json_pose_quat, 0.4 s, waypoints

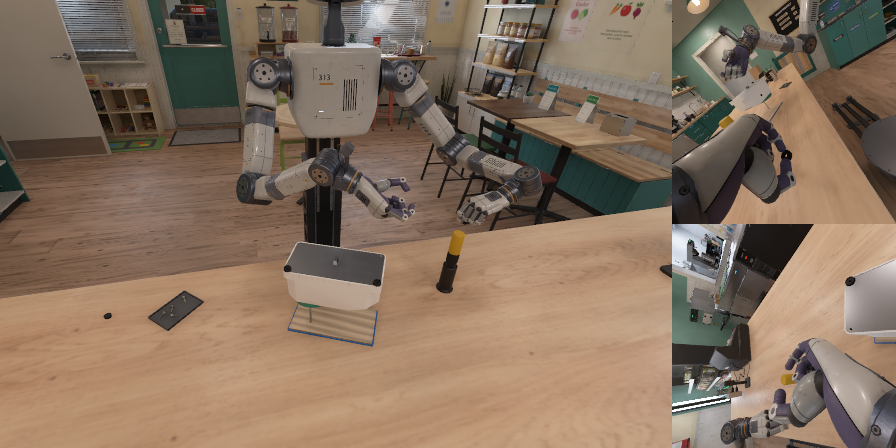R 556 78 308, 1 100 -4, 82 -3 -57, 19, tips 17 23 107, 17 71 108, 6 43 74, -10 40 66, -21 39 60. L 438 342 119, -8 -36 -93, -13 93 -35, 4, tips 18 -32 106, 19 -59 108, 7 -44 66, -10 -41 59, -21 -41 54. Base. Camera 1192 -284 687, -81 22 -55, 25 97 2
{"right": {"position": [0.556, 0.078, 0.308], "rotation": [0.615, -0.639, -0.331, -0.323], "gripper": 0.019, "thumb": [0.017, 0.023, 0.107], "index": [0.017, 0.071, 0.108], "middle": [0.006, 0.043, 0.074], "ring": [-0.010, 0.040, 0.066], "little": [-0.021, 0.039, 0.060]}, "left": {"position": [0.438, 0.342, 0.119], "rotation": [0.053, 0.056, -0.981, 0.180], "gripper": 0.004, "thumb": [0.018, -0.032, 0.106], "index": [0.019, -0.059, 0.108], "middle": [0.007, -0.044, 0.066], "ring": [-0.010, -0.041, 0.059], "little": [-0.021, -0.041, 0.054]}, "base": [0.000, 0.000, 0.000]}

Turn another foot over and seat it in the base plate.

{"right": {"position": [0.556, 0.081, 0.307], "rotation": [0.615, -0.639, -0.331, -0.322], "middle": [0.006, 0.044, 0.073], "ring": [-0.010, 0.040, 0.065]}, "left": {"position": [0.478, 0.259, 0.191], "rotation": [0.119, 0.115, -0.909, 0.382], "gripper": 0.001, "thumb": [0.018, -0.034, 0.105], "index": [0.019, -0.056, 0.106], "middle": [0.007, -0.044, 0.067]}}
